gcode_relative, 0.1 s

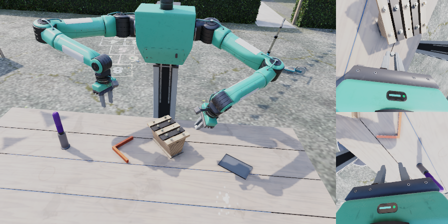R 483 -250 1011, 0 0 -100, 87 -50 0, 37. L 527 206 942, -25 -39 -89, -91 -21 35, 14. Base. Camera 1412 95 1659, -81 -4 -59, -7 100 4

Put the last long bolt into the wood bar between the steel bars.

T2 G91 G1 X-10.3 Y-18.4 Z0.1 A-4.0 B-3.5 C-2.2 S0.2
